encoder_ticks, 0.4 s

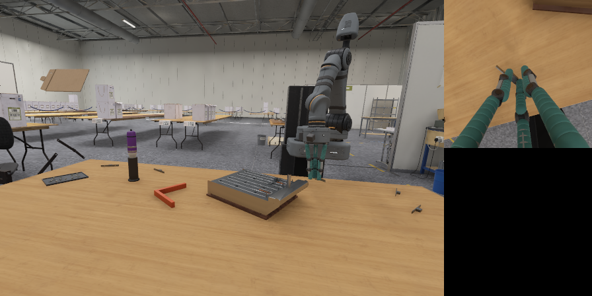R joints -37 74 9 143 8 28 104, 401 -31 816, 13 3 -99, 30 -96 1, 22. Torso joints 641. Base. Camera 1293 -252 1086, -96 -19 -19, -19 98 2
1629,2895,2151,3669,2139,2367,3233,22,641,0,0,2048

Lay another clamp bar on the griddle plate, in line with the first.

1480,3293,2219,3611,2441,2382,2549,16,640,0,0,2048
